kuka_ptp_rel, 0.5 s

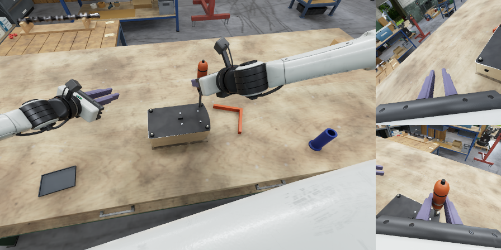R joints 98 52 -120 120 -156 51 90, 577 -190 970, 78 14 -61, 18 -98 0, 32. L joints 75 43 -103 85 -146 11 -151, 670 127 907, 70 -50 -51, -70 -64 -32, 22. Torso joints 405. Base. Head -16 55. Camera 140 -20 1363, 56 -16 -82, -28 -96 0

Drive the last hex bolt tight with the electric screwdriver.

R: PTP_REL {A1 -0.03, A2 0.20, A3 -0.02, A4 -0.16, A5 -0.01, A6 -0.29, A7 -0.19}
R: GRIP(0.0)
